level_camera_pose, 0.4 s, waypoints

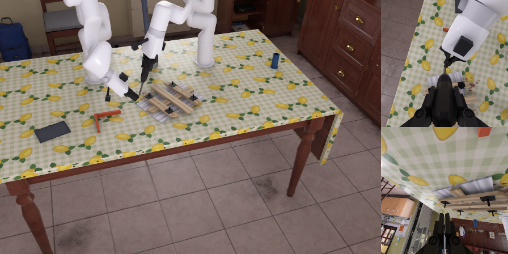R -249 1073 1476, 71 71 -1, -12 13 98, 2. L -176 914 1506, -29 94 -19, -55 0 84, 31. Camera 1961, 2 65 76, 100 -3 0
R438768619571571499488513598002 L456729626471594481445500584031

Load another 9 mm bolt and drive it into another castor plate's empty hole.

R438768619571570497490515598000 L456728626471594481445500584000
